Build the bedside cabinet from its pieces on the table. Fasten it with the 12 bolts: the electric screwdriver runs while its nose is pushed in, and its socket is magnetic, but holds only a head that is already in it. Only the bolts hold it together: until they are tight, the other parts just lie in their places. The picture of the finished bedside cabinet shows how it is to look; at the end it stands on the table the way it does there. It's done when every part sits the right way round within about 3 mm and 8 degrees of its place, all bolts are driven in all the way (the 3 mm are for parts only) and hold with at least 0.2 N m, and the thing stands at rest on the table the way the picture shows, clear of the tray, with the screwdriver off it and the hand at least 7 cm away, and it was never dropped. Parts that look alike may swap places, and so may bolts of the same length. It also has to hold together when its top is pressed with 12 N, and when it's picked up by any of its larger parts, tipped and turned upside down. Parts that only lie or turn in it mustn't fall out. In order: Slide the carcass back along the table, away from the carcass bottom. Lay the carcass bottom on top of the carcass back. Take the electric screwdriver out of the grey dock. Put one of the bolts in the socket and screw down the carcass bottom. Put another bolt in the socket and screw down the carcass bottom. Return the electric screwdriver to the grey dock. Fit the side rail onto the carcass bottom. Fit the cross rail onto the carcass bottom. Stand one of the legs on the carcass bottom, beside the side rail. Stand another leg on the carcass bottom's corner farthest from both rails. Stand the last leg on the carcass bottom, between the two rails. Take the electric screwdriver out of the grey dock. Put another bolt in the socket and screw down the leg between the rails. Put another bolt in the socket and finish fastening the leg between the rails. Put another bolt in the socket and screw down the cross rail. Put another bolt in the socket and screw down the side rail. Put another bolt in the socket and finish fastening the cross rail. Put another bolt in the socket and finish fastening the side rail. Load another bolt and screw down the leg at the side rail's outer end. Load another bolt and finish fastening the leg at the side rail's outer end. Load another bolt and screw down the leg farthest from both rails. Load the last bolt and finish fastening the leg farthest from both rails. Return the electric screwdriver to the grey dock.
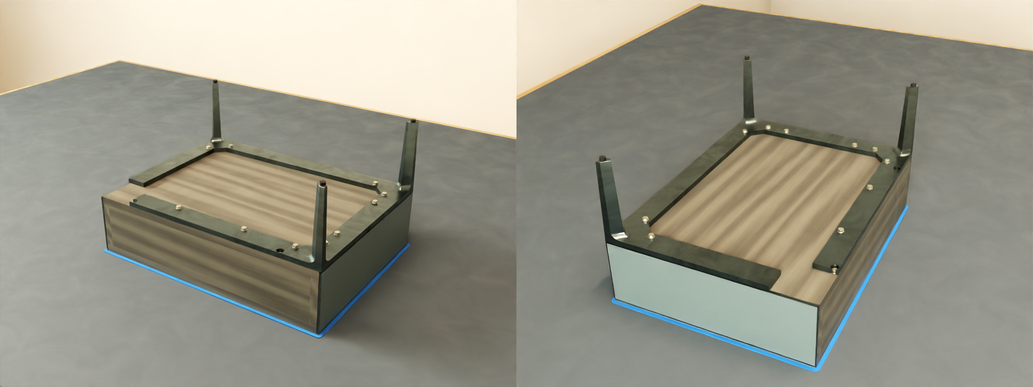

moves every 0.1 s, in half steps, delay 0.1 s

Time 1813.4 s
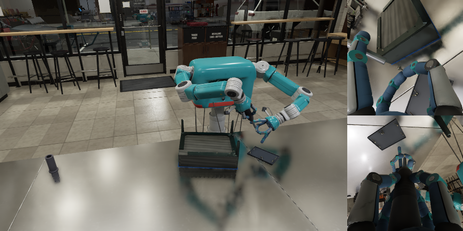C527 R591629507550579535532445577025t500481622i518500622m500520622r481500622e513606537 L611665521414550487484500599000t500505610i575500622m500494610r416500618e700638586

Rt501524485i465504474m503463471r532505477
Rt501524485i465504474m503463471r532505477
Rt501524485i465504474m503463471r532505477
Rt501524485i465504474m503463471r532505477
Rt501524485i465504474m503463471r532505477
Rt501524485i465504474m503463471r532505477
Rt501524485i465504474m503463471r532505477
Rt501524485i465504474m503463471r532505477
Rt501524485i465504474m503463471r532505477
Rt501524485i465504474m503463471r532505477
Rt501524485i465504474m503463471r532505477
Rt501524485i465504474m503463471r532505477
Rt501524485i465504474m503463471r532505477
Rt501524485i465504474m503463471r532505477
Rt501524485i465504474m503463471r532505477
Rt501524485i465504474m503463471r532505477
Rt501524485i465504474m503463471r532505477
Rt501524485i465504474m503463471r532505477
Rt501524485i465504474m503463471r532505477
Rt501524485i465504474m503463471r532505477
Rt501524485i465504474m503463471r532505477
Rt501524485i465504474m503463471r532505477
Rt501524485i465504474m503463471r532505477
Rt501524485i465504474m503463471r532505477
Rt501524485i465504474m503463471r532505477
Rt501524485i465504474m503463471r532505477
Ri465504474m503463471r532505477
Ri465504474m503463471r532505477
Ri465504474m503463471r532505477
Ri465504474m503463471r532505477
Ri465504474m503463471r532505477
Ri465504474m503463471r532505477
Ri465504474m503463471r532505477 L499490502502502501500
Ri465504474m503463471r532505477 L497482501504502502500
Ri465504474m503463471r532505477 L494482499506502501500
Ri465504474m503463471r532505477 L494486499508504502500
Ri465504474m503463471r532505477 L494488499506504501500
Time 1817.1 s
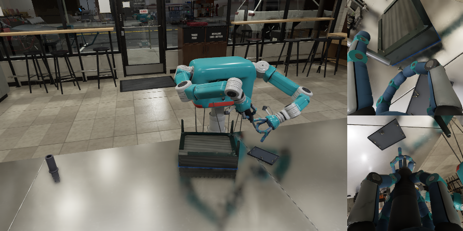C527 R591629507550579535532445577025t500481622i518500622m500520622r481500622e513606537 L610662521414549490486496599000t500505610i575500622m500494610r416500618e699637584

Ri465504474m503463471r532505477 L495488497506502501500
Ri465504474m503463471r532505477 L496490498
Ri465504474m503463471r532505477 L498492499
Ri465504474m503463471r532505477 L497494501500500500500
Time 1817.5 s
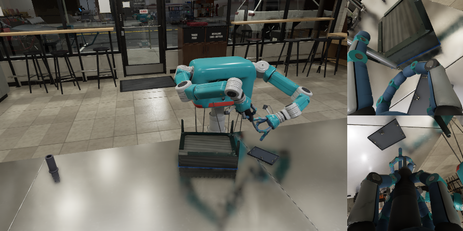C527 R591629507550579535532445577025t500481622i518500622m500520622r481500622e513606537 L610661520413549493488492599000t500505610i575500622m500494610r416500618e698637583

Ri465504474m503463471r532505477 L496494500
Ri465504474m503463471r532505477 L496494498
Ri465504474m503463471r532505477 L498494499
Rt501524486i465504475m503463471r532505477 L499494502498494499500
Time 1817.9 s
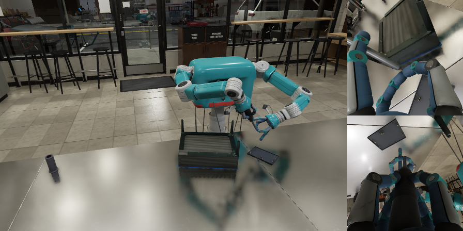C527 R591629507550579535532445577025t500481622i518500622m500520622r481500622e513606537 L609660520413549493488492599000t500505610i575500622m500494610r416500618e697636582

Rt501524486i465504475m503463471r532505477 L499494502496488495500
Ri465504474m503463471r532505477 L499496502494484495500
Rt501524486i465504475m503463471r532505477 L499494502492484494500
Rt501524485i465504474m503463470r532505477 L499496502497492496500
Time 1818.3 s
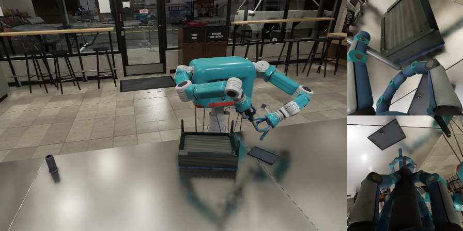C527 R591629507550579535532445577025t500481622i518500622m500520622r481500622e513606537 L609660519416551483478496598000t500505610i575500622m500494611r416500618e700634584

Rt501524486i465504475m503463471r532505477 L499496502506502501500
Rt501524485i465504474m503462470r532505477 L499496502508506502500
Rt501524486i465504475m503463471r532505477 L499496502505504503500
Rt501524485i465504474m503463471r532505477 L499494502504502502500
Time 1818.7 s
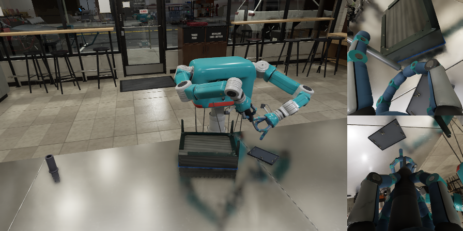C527 R591629507550579535532445577025t500481622i518500622m500519622r481500622e513606537 L609659519416552485479493597000t500505610i575500622m500494611r416500618e699634583

Rt501524486i465504475m503463472r532505477
Rt501524485i465504474m503463471r532505477
Rt501524486i465504475m503463471r532505477
Rt501524486i465504475m503463471r532505477
Rt501524486i465504475m503463471r532505477
Rt501524485i465504475m503463471r532505477
Rt501524485i465504475m503463471r532505477
Rt501524485i465504475m503463471r532505477
Rt501524486i465504475m503463471r532505477
Rt501524486i465504475m503463471r532505477
Rt501524485i465504475m503463471r532505477
Rt501524485i465504475m503463471r532505477
Rt501524485i465504475m503463471r532505477 Lm500507494
Rt501524485i465504475m503463471r532505477
Rt501524485i465504475m503463471r532505477
Rt501524485i465504475m503463471r532505477
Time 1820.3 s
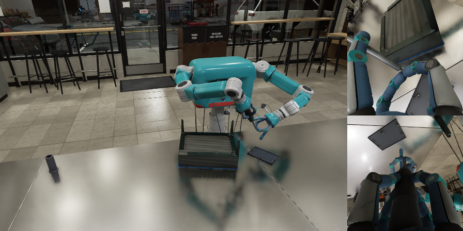C527 R591629507551579535532445577025t500481622i518500622m500519622r481500622e513606537 L609659519415552486479492598000t500505610i575500622m500494611r416500618e699634583

Rt501524485i465504475m503463471r532505477
Rt501524485i465504475m503463471r532505477
Rt501524485i465504475m503463471r532505477
Rt501524485i465504475m503463471r532505477
Rt501524485i465504475m503463471r532505477
Rt501524485i465504475m503463471r532505477
Rt501524485i465504475m503463471r532505477
Rt501524485i465504475m503463471r532505477
Rt501524485i465504475m503463471r532505477
Rt501524485i465504475m503463471r532505477
Rt501524485i465504475m503463471r532505477
Rt501524485i465504475m503463471r532505477
Rt501524485i465504475m503463471r532505477
Rt501524485i465504475m503463471r532505477
Rt501524485i465504475m503463471r532505477
Rt501524485i465504475m503463471r532505477
Rt501524485i465504475m503463471r532505477
Rt501524485i465504475m503463471r532505477
Rt501524485i465504475m503463471r532505477 L499498502t500498499m500504497
Rt501524485i465504475m503463471r532505477 Lt500499500m500501500
Rt501524485i465504475m503463471r532505477 Lt500501500m500499500
Ri465504475m503463471r532505477 Lt500503500m500497500
Ri465504475m503463471r532505477 Lt500504500m500496500
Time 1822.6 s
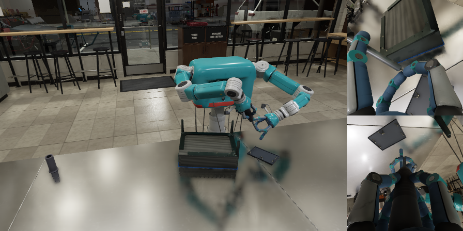C527 R591629507550579535532445577025t500481622i518500622m500519622r481500622e513606537 L609659519415552486479492598000t500506611i575500622m500493611r416500618e699634583

Ri465504475m503463471r532505477 Lt500507500i504500498m500494500r497500498
Rt501524485i465504475m503463471r532505477 Lt500507500i510500495m500495500r493500495
Rt501524485i465504475m503463471r532505477 Lt500504500i519500489
Rt501524485i465504475m503463471r532505477 Li515500491r496500497
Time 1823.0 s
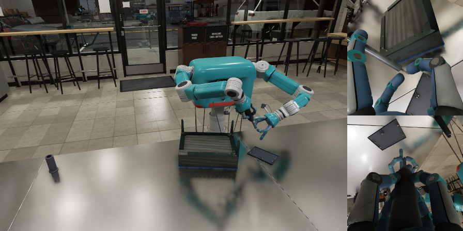C527 R591629507551579535532445577025t500481622i518500622m500520622r481500622e513606537 L609659519415552486479492598012t500513611i583500618m500488611r411500615e699634583

Ri465504475m503463472r532505477 Li514500490r494500495
Rt501524485i466504475m503464472r532505477 L499494502497502501500i518500484r494500495
Rt501524485i466504475m503463472r532505477 L500494500495504502500i519500483
Rt501524486i465504475m503464473r532505477 L500492500492504503500i519500482m500499500
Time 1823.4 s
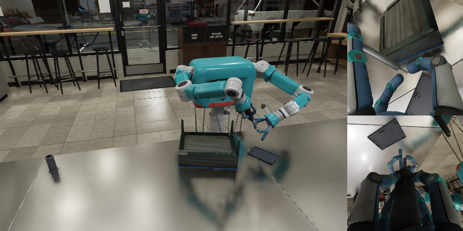C527 R591628507551579535532445577025t500481622i518500622m500520622r481500622e513606537 L609660519415552487481494598013t500513611i592500612m500487611r405500610e699635583

Rt501524486i465504475m503463471r533505477 L500494500492502503500i515500485r498500498
Rt501524485i465504475m503463471r532505477 L500500504496504500500i501500499
R499492502t501524485i465504475m503463471r532505477 L502500505i494500506
R497488501i465504475m503463472r532505477 L502500505i494500506r498500498
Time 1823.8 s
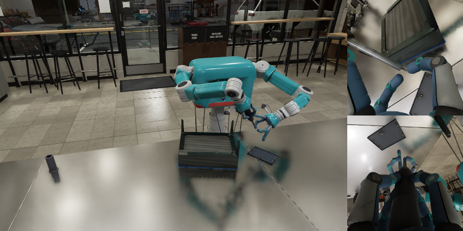C527 R591629507550579535532445577025t500481622i518500622m500520622r481500622e513606537 L609659519415551487483497599014t500513611i602500603m500486611r405500610e699635583

R496486500i465504475m503463472r532505477 L502504505i495500505
R495484497t501524485i465504475m503463471r532505477 L503506506
R491484495t501524485i465504475m503463471r532505477 L506508505
R490482497t501524485i465504475m503463471r532505477 L508508506500498500500
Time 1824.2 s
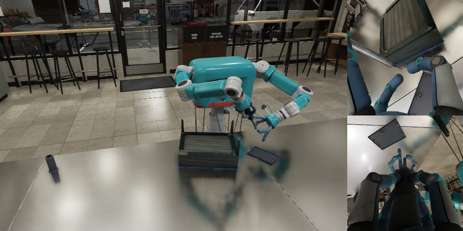C527 R590627506550579535532445577025t500481622i518500622m500520622r481500622e513605537 L610661520415551487483497599014t500513611i597500608m500486611r405500610e699636584

R488478496i465504475m503463472r532505477 L507510508503496499500
R485482494498500504500i465504475m503463472r532505477 L509510505513490498500e510492503
R481492493492500511500t501524485i465504475m503463471r532505477 L510510498529476497500
R480502494485500519500t501524485i465504475m503463471r532505477 L511508492541466494500m500501500
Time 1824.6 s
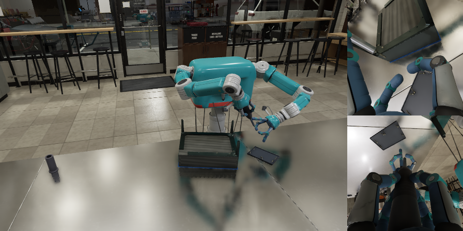C527 R586624505547582533534448579025t500481622i518500622m500520622r481500622e513602537 L612664520417553485474486596014t500513611i597500608m500486611r405500610e701635585

R479508498483500525500t501524485i465504475m503463471r532505477 L514506491547462493500
R479512498482500527500t501524485i465504475m503463471r532505477e495478502 L515510492549458492500
R478512495482500527500i465504475m503463472r532505477 L515510492552458491500
R478512495482500527500i465504475m503463472r532505477 L515508492552458491500t500499500
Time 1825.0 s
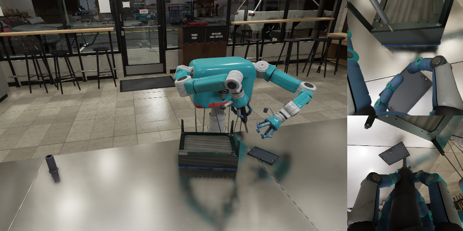C527 R581628503530593521542467584025t500481622i518500622m500520622r481500622e512598537 L615667518425564482446457572013t500513611i597500608m500487611r405500610e702627582

R477514497481500528500i465504475m503463472r532505477 L514508491552458491500
R479514498481500528500t501524485i465504475m503463471r532505477 L513508489552458491500
R481512497482500527500t501524485i465504475m503463471r532505477 L512506490551456493500
R483514498484500521500i465504475m503463472r532505477 L513508493548454491500
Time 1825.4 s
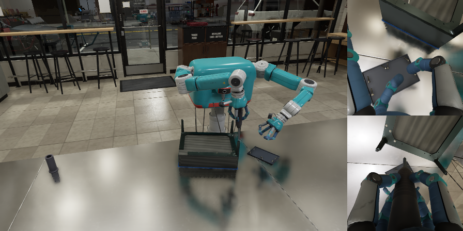C527 R576632501510599507547489587025t500481622i518500622m500520622r481500622e512595537 L619670516434574487426440529012t500513611i597500608m500487611r405500610e699621578

R488514501490500515500i465504475m503463472r533505477 L513508493541450490500e490466486
R493514501495500509500i465504475m503463472r533505477 L512508495537446490500
R498512504i465504475m503463472r533505477 L513508493535444489500
R502508505i465504475m503463472r532505477 L513510493535442489500t500499499i499500501m500501499r499500499
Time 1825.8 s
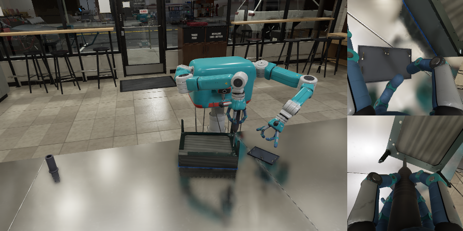C527 R574636501502600502548497588025t500481622i518500622m500520622r481500622e512596537 L622672514445583487420444480012t500513611i597500608m500487611r405500610e697614575

Ri465504475m503463472r532505477 L513508493534442491500t500497498i497500503m500505497r501500500
Ri465504475m503463472r533505477 L513508493532444490500t500495497i495500504m500507496r504500503
R501494503i465504475m503463472r533505477 L513510493533444488500t500496498i495500504r505500504
Ri465504475m503463472r533505477 L514510491535442489500i495500504m500503499r504500503
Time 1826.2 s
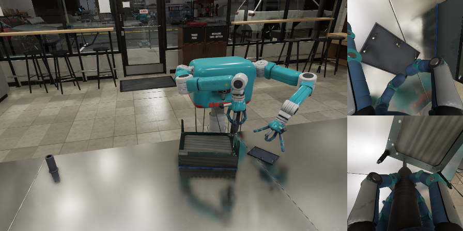C527 R575637501502600502548497588025t500481622i518500622m500520622r481500622e512596537 L625675512458590488435461435003t500508608i592500612m500493607r411500615e693610572

Ri465504475m503463472r533505477 L514510490535442489500t500503503i504500497m500496504r496500497
Ri465504475m503463472r533505477 L514510491531442489500i505500496r493500495
Ri465504475m503463472r533505477 L511508492522440489500
Ri465504475m503463472r533505477 L514506491516436486500t500501501r497500497
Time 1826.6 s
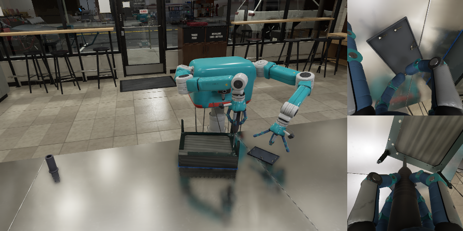C527 R575637501502600502548497588025t500481622i518500622m500520622r481500622e512596537 L628678510468594493464481409007t500511611i595500610m500490611r409500613e689608569

Ri465504475m503463472r533505477 L514508491514436487500r497500497
Ri465504475m503463472r533505477 L514508491514436487500r497500497e473482486
Ri465504475m503463472r533505477 L514508490514436487500r497500498
Ri465504475m503463472r533505477 L513508489512436486500t500499500m500501500
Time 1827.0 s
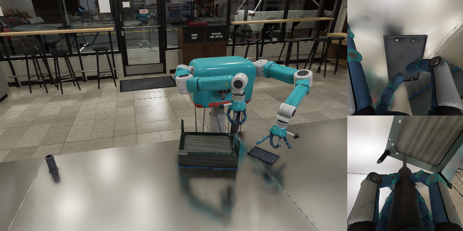C527 R575637501503600502548497588025t500481622i518500622m500520622r481500622e512596537 L631680507483598492516495401009t500511611i596500609m500489611r409500613e683603566

Rt501524486i465504475m503463472r533505477 L514510491515434485500
Rt501524486i465504475m503463472r533505477 L513508493514436487500r496500496
Ri465504475m503463472r533505477 L510508494511442488500
Ri465504475m503463472r533505477 L508506493510452489500
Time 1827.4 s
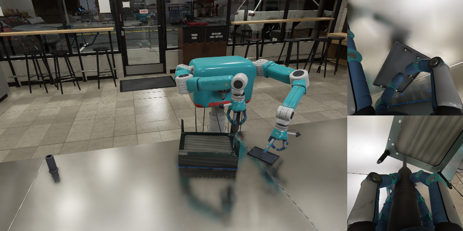C527 R575637501502600502548497588025t500481622i518500622m500520622r481500622e512596537 L634683505495600496555500417007t500510611i596500609m500490611r406500610e677603563

Ri465504475m503463472r533505477 L505504496506466492500
Ri465504475m503463472r533505477 L503502499503480495500
Rt501524485i465504475m503463471r533505476
Rt501524485i465504475m503463471r533505476
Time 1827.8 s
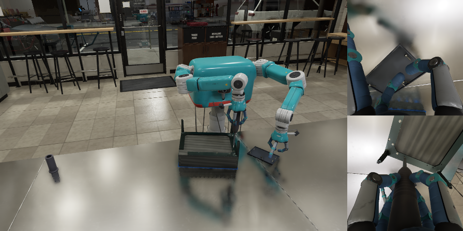C527 R575637501502600502548497588025t500481622i518500622m500520622r481500622e512596537 L635684504500600500573500431007t500510611i596500609m500490611r404500608e672604561

Ri465504475m503463472r533505477
Ri465504475m503463472r533505477
Ri465504475m503463472r533505477
Ri465504475m503463472r533505477
Ri465504475m503463472r533505477
Ri465504475m503463472r533505477
Ri465504475m503463472r533505477
Ri465504475m503463472r533505477
Ri465504475m503463472r533505477
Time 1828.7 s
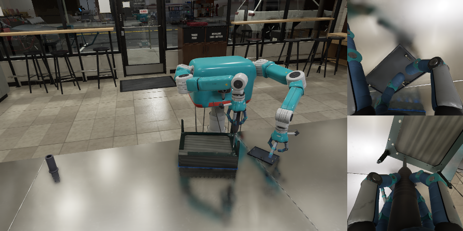C527 R575637501502600502548497588025t500481622i518500622m500520622r481500622e512596537 L635684504500600500572500431007t500510611i596500609m500490611r404500608e672604561

Ri465504475m503463472r533505477
Ri465504475m503463472r533505477
Ri466504475m503463472r533505477
Ri466504475m503463472r533505477
Ri465504475m503463472r533505477
Rt501524485i465504475m503463471r533505476
Rt501524485i465504475m503463471r533505476
Ri466504475m503463472r533505477
Rt501524485i466504475m503463472r533505476
Ri465504475m503463472r533505477
Ri465504475m503463472r533505477
Ri465504475m503463472r533505477
Ri466504475m503463472r533505477
Rt501524485i466504475m503463471r533505476
Rt501524485i466504475m503463471r533505476
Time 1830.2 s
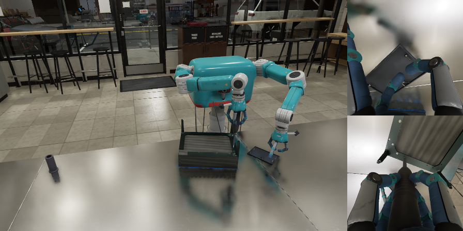C527 R575637501502600502548497588025t500481622i518500622m500520622r481500622e512596537 L635684504500600500572500431007t500510611i596500609m500490611r404500608e672604561

Ri465504475m503463472r533505477
Rt501524485i465504475m503463472r533505476
Ri466504475m503463472r533505477
Ri466504475m503463472r533505477
Rt501524485i466504475m503463471r533505476
Rt501524485i466504475m503463471r533505476
Rt501524485i466504475m503463472r533505476
Rt501524485i466504475m503463472r533505476
Ri466504475m503463472r533505477
Rt501524485i466505475m503463471r533505476
Rt501524485i466505475m503463471r533505476
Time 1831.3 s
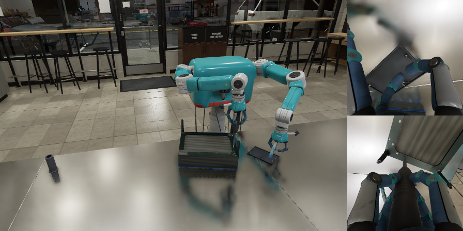C527 R575637501502600502548497588025t500481622i518500622m500520622r481500622e512596537 L635684504500600500572500431007t500510611i596500609m500490611r404500608e672604561

Rt501524485i466505475m503463472r533505476
Rt501524485i466505475m503463472r533505476
Rt501524485i466505475m503463472r533505476
Rt501524485i466505475m503463471r533505476
Rt501524485i466505475m503463471r533505476
Rt501524485i466505475m503463472r533505476
Rt501524485i466505475m503463472r533505476
Rt501524485i466505475m503463472r533505476
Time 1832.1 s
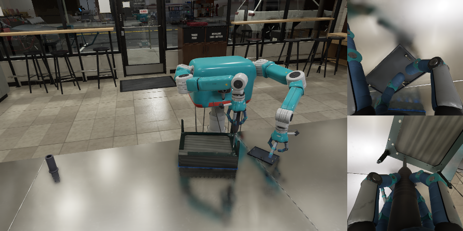C527 R575637501502600502548497588025t500481622i518500622m500520622r481500622e512596537 L635684504500600500572500431007t500510611i596500609m500490611r404500608e672604561

Rt501524485i466505475m503463471r533505476
Rt501524485i466505475m503463471r533505476
Rt501524485i466505475m503463472r533505476
Rt501524485i466505475m503463472r533505476
Rt501524485i466505475m503463472r533505476
Rt501524485i466505475m503463471r533505476
Rt501524485i466505475m503463471r533505476
Rt501524485i466505475m503463472r533505476
Rt501524485i466505475m503463472r533505476
Rt501524485i466505475m503463472r533505476
